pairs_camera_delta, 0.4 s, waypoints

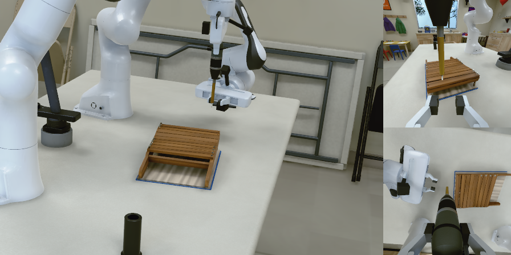R 82 -254 1947, -7 94 34, -13 33 -93, 37. L 83 -90 2067, -45 35 -82, -89 -22 39, 25. Camera 751, 8 -94 -34

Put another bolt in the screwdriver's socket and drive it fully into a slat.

R: position x=+18 y=+51 z=-57 rotation rx=-0.1 ry=+0.1 rz=+0.3 grip=-35 | L: position x=+13 y=-15 z=+88 rotation rx=+13.0 ry=+1.4 rz=-2.8
